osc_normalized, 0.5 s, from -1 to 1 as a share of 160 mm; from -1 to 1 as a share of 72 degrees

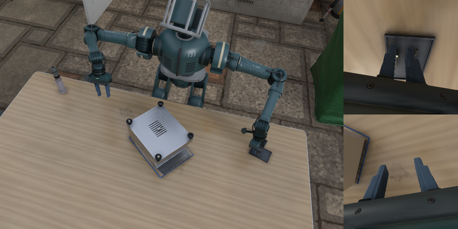R 376 -358 206, 33 18 -93, -5 -98 -21, 46. L 391 525 22, 8 15 -98, -88 47 0, 17. Base. Camera 1210 154 1332, -58 -9 -81, -23 97 6

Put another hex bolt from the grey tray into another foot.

[0.000, 0.000, 0.000, 0.000, 0.000, 0.000, 0.17, 0.001, 0.012, -0.015, 0.000, 0.000, 0.000, 1.00, 0.000, 0.000, 0.000]
